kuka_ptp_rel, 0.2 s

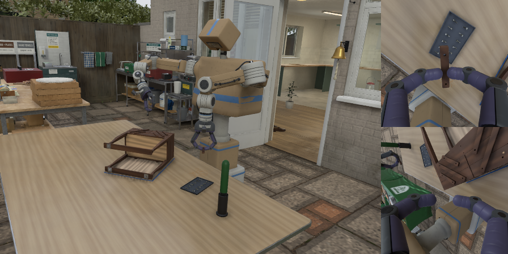R joints 101 57 -105 108 -44 29 -118, 386 -178 282, 0 71 -70, 0 -70 -71, 23, tips 0 -20 130, 0 20 131. L joints 104 41 -115 106 -72 5 -66, 380 299 181, 0 0 -100, 77 -64 0, 5, tips 0 12 130, 0 -10 130. Torso joints 549. Base. Camera 1186 1267 654, -58 -77 -28, -81 59 4

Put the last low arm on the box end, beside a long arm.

R: PTP_REL {A1 0.68, A2 0.11, A3 0.27, A4 0.19, A5 -0.44, A6 0.38, A7 0.45}
R: GRIP(22.9)
L: PTP_REL {A1 2.96, A2 -6.34, A3 -0.54, A4 -1.24, A5 0.34, A6 3.44, A7 -1.79}
L: GRIP(0.0)
SET_torso({t1 -4.9})
